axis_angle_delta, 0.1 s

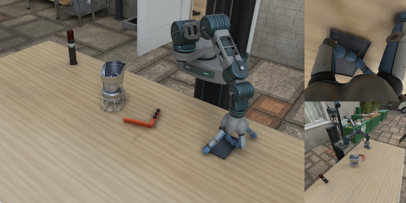R 474 388 -4, 0 0 -100, 46 89 0, 0, tips 0 -9 127, 123 0 139, 0 9 127, -123 0 139. Base. Camera 1530 742 888, -68 -49 -54, -60 80 3

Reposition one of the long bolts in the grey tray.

position: 0.0 0.0 0.9; rotation: -0.85 0.48 -0.22 0.1; thumb: 0.0 0.0 0.0; index: -0.4 0.0 0.4; middle: 0.0 -0.1 0.0; ring: 0.3 0.0 0.3
base: 0.0 0.0 0.0
